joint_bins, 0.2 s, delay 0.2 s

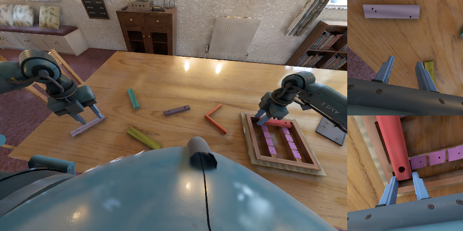R joints 60 55 -64 91 -106 90 123, 485 -328 45, 0 1 -100, -100 1 0, 31. L joints 91 93 -92 131 -91 90 -100, 301 369 132, 0 0 -100, 66 -75 0, 46. Torso joints 329. Base. Camera 102 13 489, 59 11 -80, 18 -98 0

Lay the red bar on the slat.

127 128 128 129 128 127 128 0 128 128 128 128 128 128 128 106 128 128 128 128
